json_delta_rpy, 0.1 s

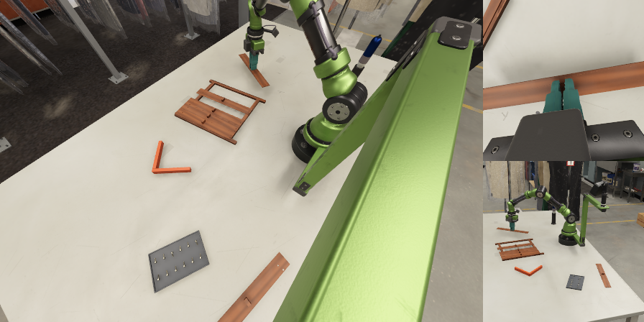R 435 -211 60, 0 1 -100, 86 -51 -1, 7. Camera 19 448 528, 28 -38 -88, -80 -59 0

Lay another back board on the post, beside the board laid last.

{"arm": {"position": {"x": 2.9, "y": 22.0, "z": -0.1}, "rotation": {"roll": -0.1, "pitch": 0.0, "yaw": 3.9}, "grip": 0.00}}
